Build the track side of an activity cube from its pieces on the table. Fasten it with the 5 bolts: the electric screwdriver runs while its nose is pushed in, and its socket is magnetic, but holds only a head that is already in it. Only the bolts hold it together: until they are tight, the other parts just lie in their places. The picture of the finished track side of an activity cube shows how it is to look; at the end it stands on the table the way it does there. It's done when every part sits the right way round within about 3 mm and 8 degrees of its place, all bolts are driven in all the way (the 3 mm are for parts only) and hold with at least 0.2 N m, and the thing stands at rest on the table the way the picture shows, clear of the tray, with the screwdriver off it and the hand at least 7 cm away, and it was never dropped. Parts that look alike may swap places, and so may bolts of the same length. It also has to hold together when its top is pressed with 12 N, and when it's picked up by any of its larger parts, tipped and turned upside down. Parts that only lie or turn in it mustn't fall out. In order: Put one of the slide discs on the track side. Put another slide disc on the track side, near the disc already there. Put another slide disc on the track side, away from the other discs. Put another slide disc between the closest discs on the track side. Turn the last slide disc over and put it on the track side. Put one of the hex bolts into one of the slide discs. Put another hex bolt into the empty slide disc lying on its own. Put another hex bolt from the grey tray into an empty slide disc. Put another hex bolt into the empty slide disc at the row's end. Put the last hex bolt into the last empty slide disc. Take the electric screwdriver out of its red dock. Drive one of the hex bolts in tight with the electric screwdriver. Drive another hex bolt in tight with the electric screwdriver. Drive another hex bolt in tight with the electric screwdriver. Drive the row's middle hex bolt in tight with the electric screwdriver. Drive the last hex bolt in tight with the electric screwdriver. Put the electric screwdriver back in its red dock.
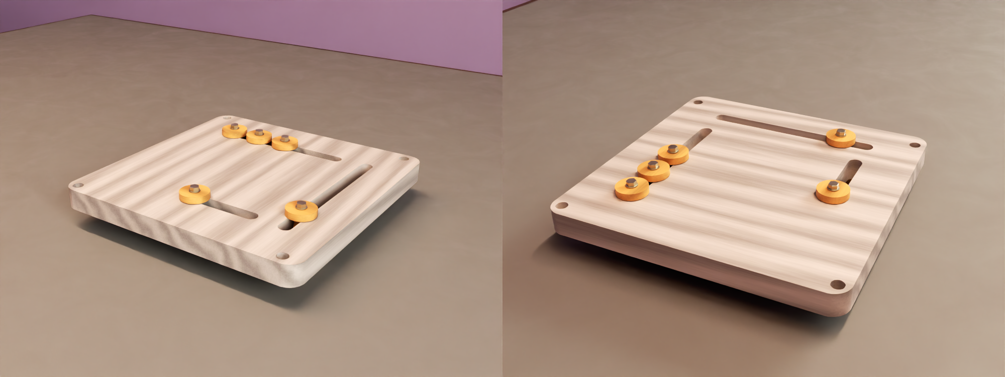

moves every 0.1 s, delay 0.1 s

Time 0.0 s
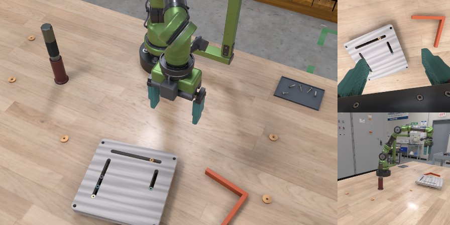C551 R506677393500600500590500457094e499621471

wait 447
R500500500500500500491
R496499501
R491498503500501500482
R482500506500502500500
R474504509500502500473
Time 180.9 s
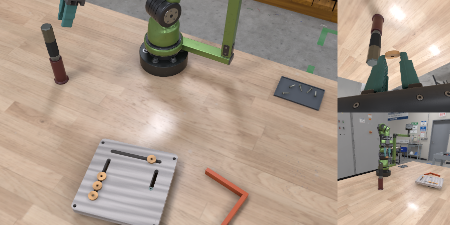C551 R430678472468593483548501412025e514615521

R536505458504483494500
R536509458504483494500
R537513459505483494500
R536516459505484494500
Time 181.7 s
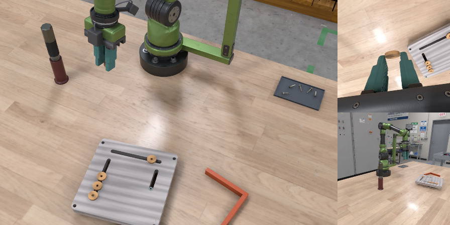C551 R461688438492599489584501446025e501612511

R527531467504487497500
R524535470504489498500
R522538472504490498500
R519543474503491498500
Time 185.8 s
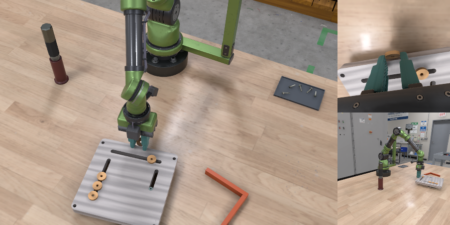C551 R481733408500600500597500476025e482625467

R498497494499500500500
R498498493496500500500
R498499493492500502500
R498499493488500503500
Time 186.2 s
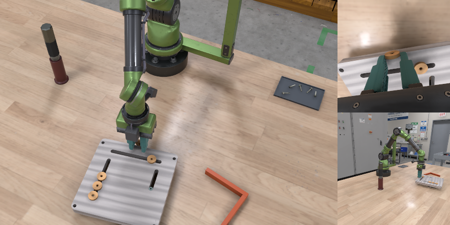C551 R481732406500600498597500476025e481625467

R497500493485500504500
R497500494483500505500
R499500494484500504500
R500500495487500503500
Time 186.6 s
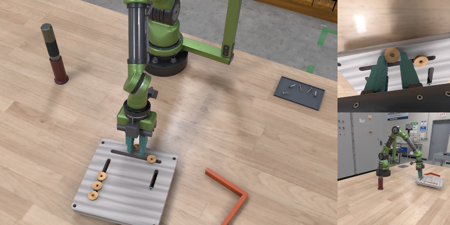C551 R480732403494597477597500476025e484622471

R500500497491500502500
R500500499495500501500
hold
hold
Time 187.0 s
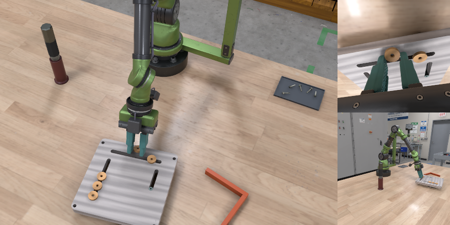C551 R480732401491593463597499476025e488620474

hold
hold
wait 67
R500498499
R500495498
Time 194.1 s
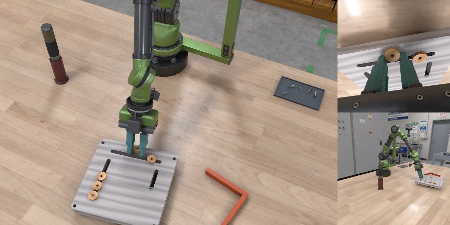C551 R480732401491593464597499476025e488620474

R502492493501500500500
R504489487
R508488478502500500500
R511489469502500500500
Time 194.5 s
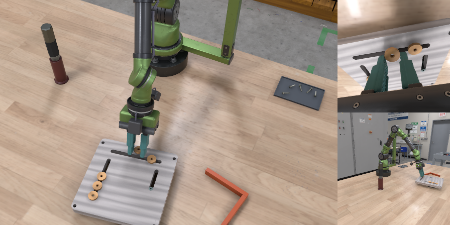C551 R481728397491593465597500476025e487620474

R512493463503500499500
R513497459503500499500
R513502460503500499500
R511507465502500499500
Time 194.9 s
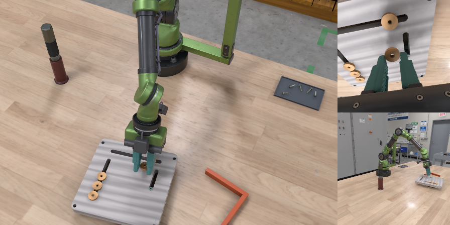C551 R487726381492595469597500476025e488625464

R508510474501500500500
R505512483501500500500
R502511491
R500509497
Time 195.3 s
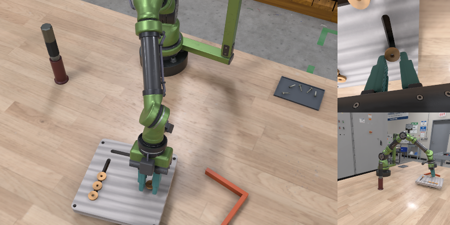C551 R490730371493596472597500475025e489634454

R500506499
R500504500
R500502500
hold
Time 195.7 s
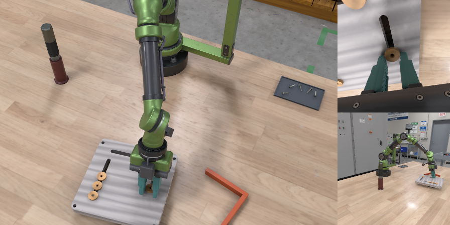C551 R490732371493596472597500475025e489635452

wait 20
R500500500500500500515
R500500500500500500509
hold
hold
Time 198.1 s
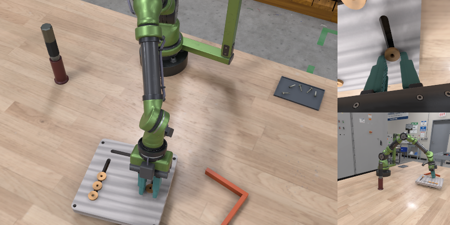C551 R490732371493596472597500475033e489635452

hold
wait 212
R500500500500500500503
R501497501
R502493502501500500500
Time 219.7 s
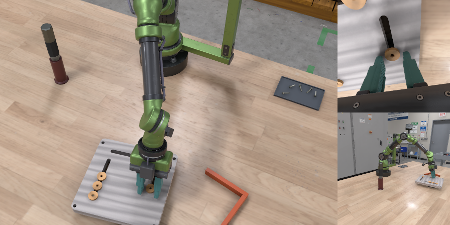C551 R490732371493596472597500475034e489635452

R508489507503501499500
R514485513505503498494
R524484520507504498500
R532486527510506497492e509490510
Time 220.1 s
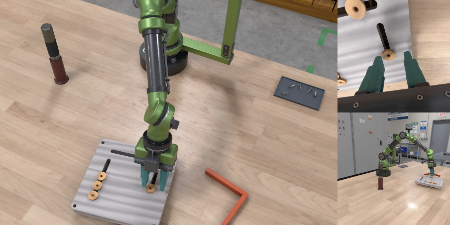C551 R494727375494597477596500473037e490633455

R537489533512507496500
R539492537513508495500
R542494539513508494500
R542495539514508494500
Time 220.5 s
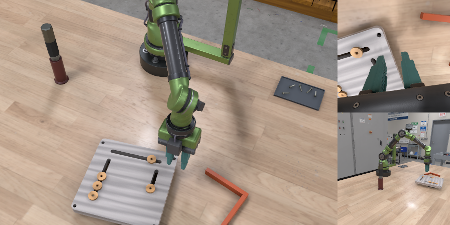C551 R510723390498600495593500463029e495629459

R543497538514508494500
R544498538513508493496
R543499538513508492500
R542501538513508492495
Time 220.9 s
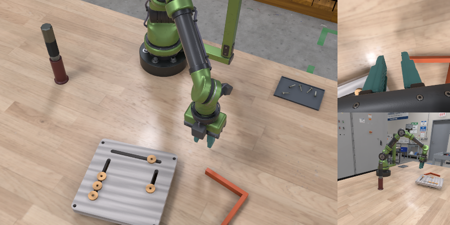C551 R529721407508599514588499452029e499627462

R542501538513508492500
R542500538512508492500
R542501537512508491500
R541503537512508491500
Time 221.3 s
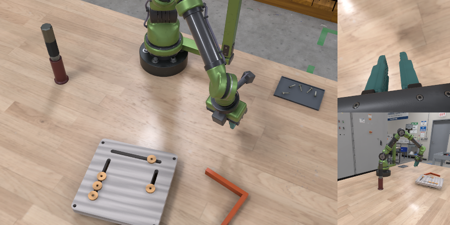C551 R546721423522593530581500441024e501626463

R541503537511508491500
R542502537511508490503
R542502537511508489500
R542503536510508489500
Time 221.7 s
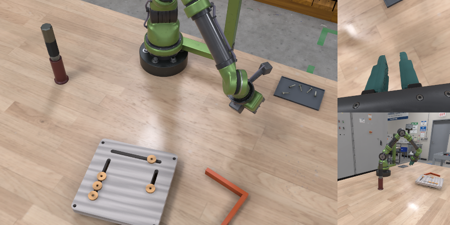C551 R564722440538583541573500432024e503626462

R542504535509508489500
R542505535509508489496e502510488
R541507536509508489500
R540509535509508489500
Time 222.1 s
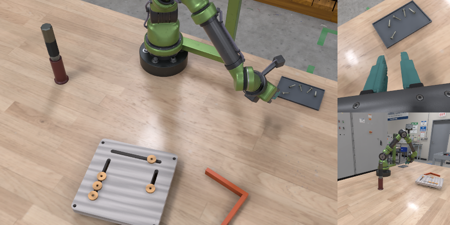C551 R582724455556569547565500424027e505629459

R538511535508508489506
R536514534507508489500
R530516528506506490500
R523515521504505492500
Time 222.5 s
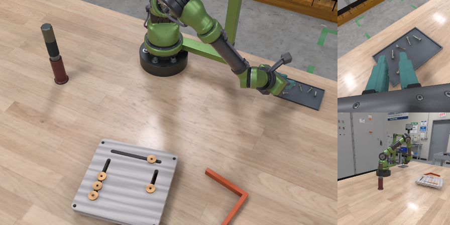C551 R598730470570553547556500417023e506639449

R515512513502504495500
R508509507501502497500
R504505503
hold
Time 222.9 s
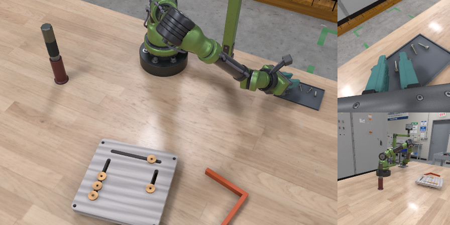C551 R604734476575547546552500415023e505653439

R500500500500500500500
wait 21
R500500500500500500493
R500501500
R500503500
R500506499
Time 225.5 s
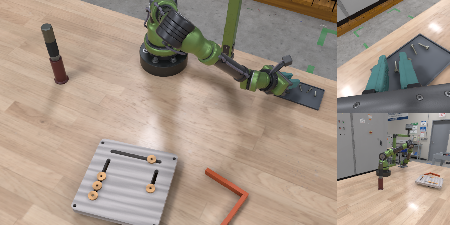C551 R604735476575547546552500415023e505654439

R500507499
R500508500500499500500
R500507500
R500505500
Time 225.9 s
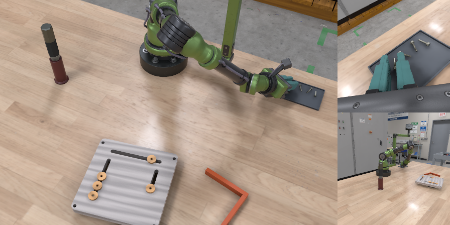C551 R604738476575547547553500415016e506657438

R500504500
hold
hold
R499500500500500500485
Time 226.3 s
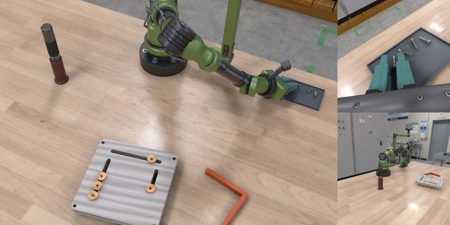C551 R604739476575547547553500415016e506658437

hold
hold
hold
hold
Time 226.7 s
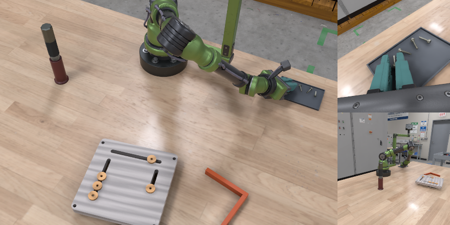C551 R604739476575547547553500415009e506658437

hold
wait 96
R500498500
R500495499
R497490497499500501500
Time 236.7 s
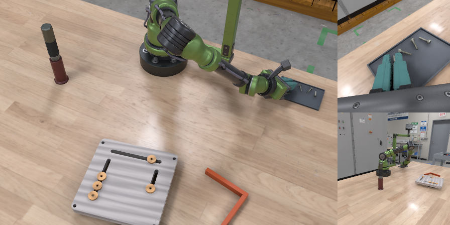C551 R604739476575547547553500415008e506658437

R490485494498500503500
R482481489496499505500
R473478484495498508500
R465479478494498511500
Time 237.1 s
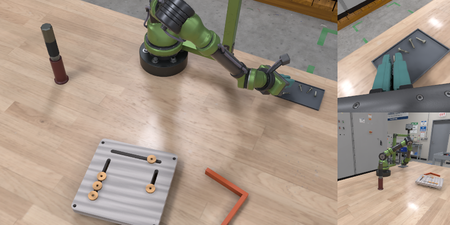C551 R598732472572553545553499415008e505646443

R460482473493498513500
R458485470492497513500
R457488469491497514500
R456490470491497514500
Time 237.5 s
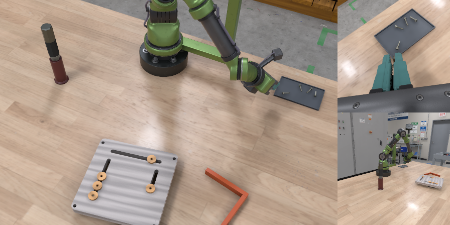C551 R581724460560569540556499417008e503627461

R455491469490497515500
R455492468490497515500
R454493467490497515500
R453494466490498514500
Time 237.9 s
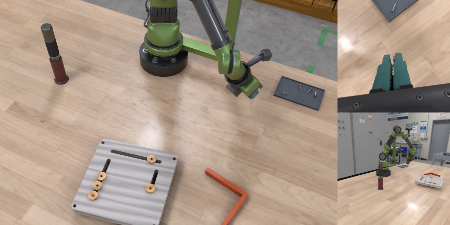C551 R562720447542585531560499420008e502620473

R451494466489498514500
R450494466489497515500
R451495466489497515500
R451497466489497515500
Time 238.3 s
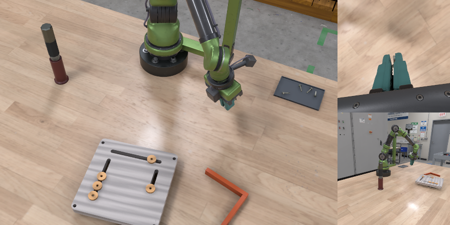C551 R542717432522596517563499422008e500617478

R451498466489497514500
R452499467489497514500
R452500467488497514500
R452501468488497514500
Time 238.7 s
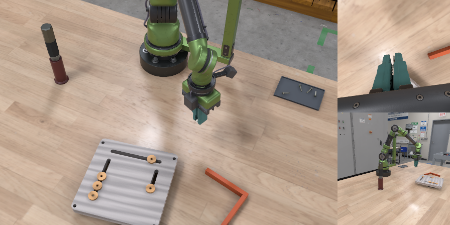C551 R521717418502600501566500425008e499617479

R453503469488498514500
R455506470488498513500
R460511473489497512500
R466514478491498510500
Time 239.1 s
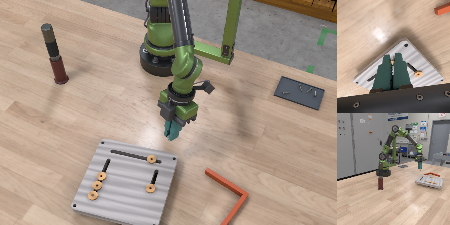C551 R501718404483597484568500427008e499618477

R476516485494499507500
R485514491496499504500
R493511496498499502500
R498507499
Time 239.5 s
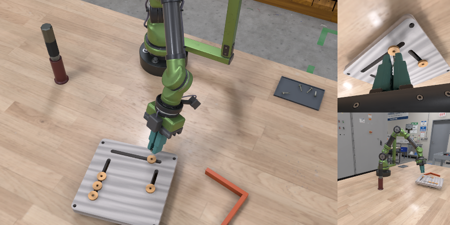C551 R492724399475594475570500428008e499620472

R500503500
hold
hold
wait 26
R500502500500500501500
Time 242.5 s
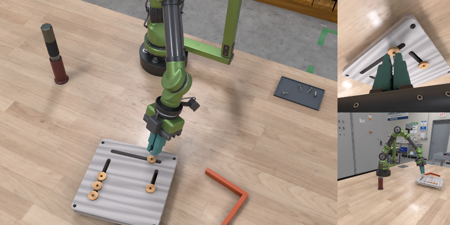C551 R492726398475594475570500429008e499621471

R500505500
R500506500500500501500
R500504500
R500503500
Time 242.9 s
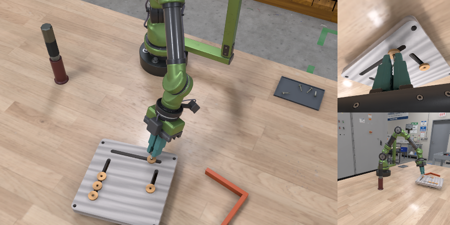C551 R492727398474593475570501429008e500621470

R500503500
hold
R501502500
hold
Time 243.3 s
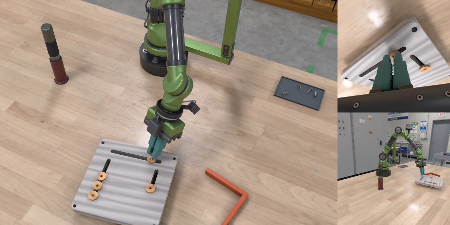C551 R492728398474593475570501429008e500622469

R500502500
hold
R500502499
R500502499
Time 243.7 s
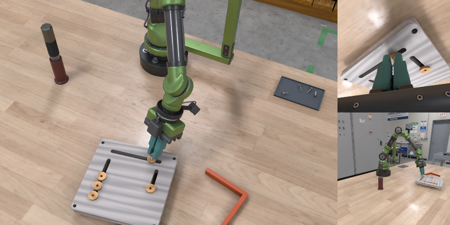C551 R492729398474593475570501429008e500622469

R500500500
hold
hold
hold
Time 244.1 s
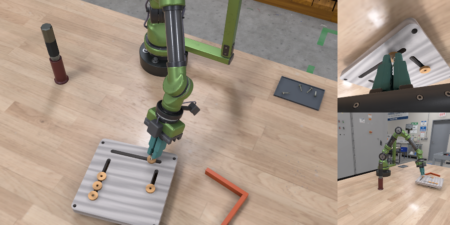C551 R492729398474593475570501429008e500622468

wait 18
R500501500
hold
R499501500
R499501500
R500502499
hold
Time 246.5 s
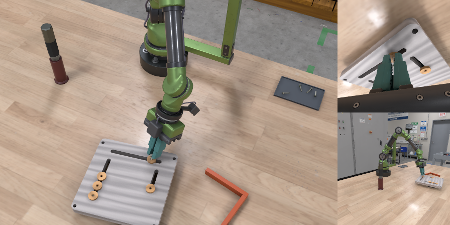C551 R492730398474593475570501429008e500622468

R501501500
R500501501
R500502501
hold
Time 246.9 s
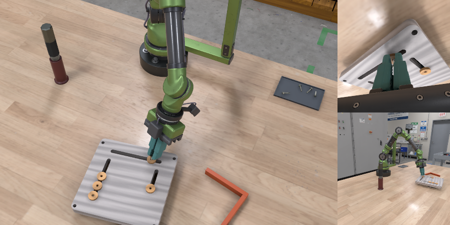C551 R492730398474593475570501429008e500623468

R500502500
hold
hold
hold
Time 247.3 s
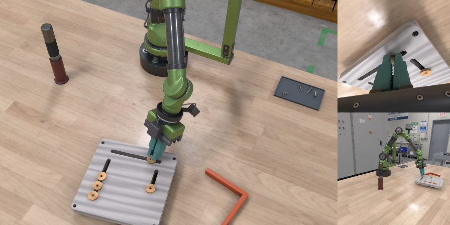C551 R492731398474593475570501429008e501623467

hold
Re506500500
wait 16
R500501500
R500502500
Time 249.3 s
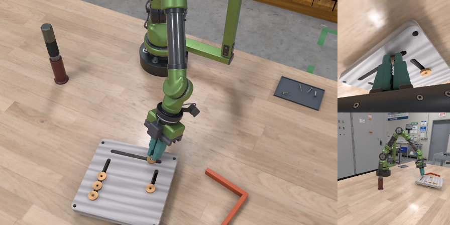C551 R492731398474593475570501429008e502623468

R500503500
hold
hold
hold
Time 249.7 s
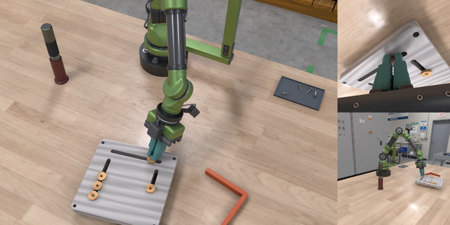C551 R492731398473593475570501429008e502623467

R500501500
hold
R500501499
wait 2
R501501499500500500500
hold
R501500500
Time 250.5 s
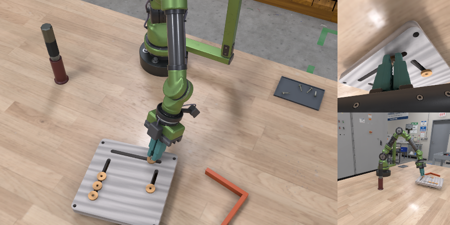C551 R492731398473593476570501428008e502623467

hold
R500501500
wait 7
Re508501500
hold
